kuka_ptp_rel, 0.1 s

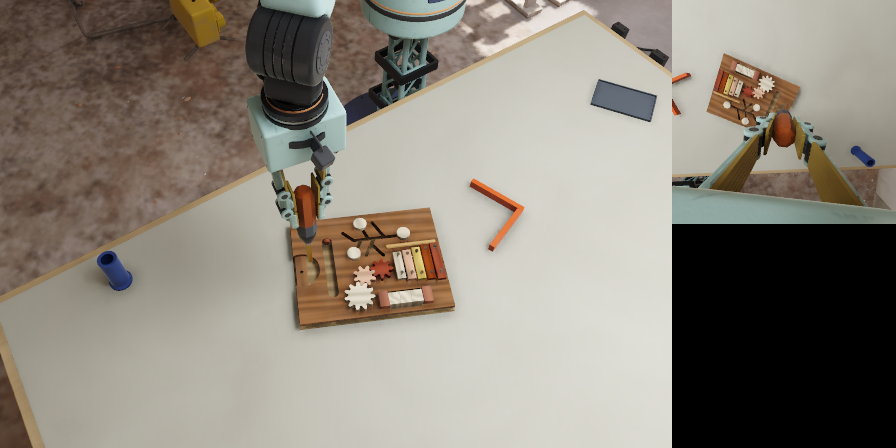R joints 51 50 88 0 41 -41, 582 -682 284, 1 -1 -100, -17 -98 1, 33. Torso joints 295. Base. Camera 1098 -937 1103, -47 29 -83, 54 84 -1

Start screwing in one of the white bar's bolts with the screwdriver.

PTP_REL {A1 -1.36, A2 -0.27, A3 1.10, A4 0.28, A5 -0.94, A6 3.61}
GRIP(0.0)
